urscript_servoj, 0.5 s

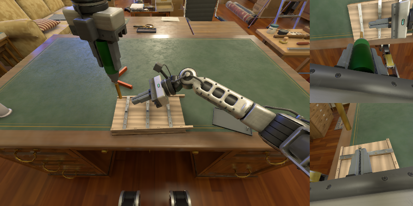R joints 48 24 -61 85 -73 54 -63, 440 73 96, -11 91 -41, 99 11 -1, 2. L joints 110 35 -91 101 -71 97 48, 419 121 271, 0 -1 -100, -31 -95 1, 37. Torso joints 356. Base. Head 0 50. Camera 117 0 465, 64 0 -77, 0 -100 0
servoj([0.8409, 0.4114, -1.0571, 1.4840, -1.2720, 0.9484, -1.1055]) # right
rq_move(251) # right
servoj([1.9269, 0.6086, -1.5957, 1.7563, -1.2456, 1.6880, 0.8446]) # left
rq_move(168) # left
set_torso([0.356])
set_base([0.000, 0.000, 0.0000])
set_head([-0.0016, 0.8723])

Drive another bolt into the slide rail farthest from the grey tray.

servoj([0.7382, 0.2925, -0.9381, 1.3282, -1.0793, 1.0139, -1.3908]) # right
rq_move(255) # right
servoj([1.9285, 0.6100, -1.5940, 1.7578, -1.2433, 1.6907, 0.8467]) # left
rq_move(255) # left
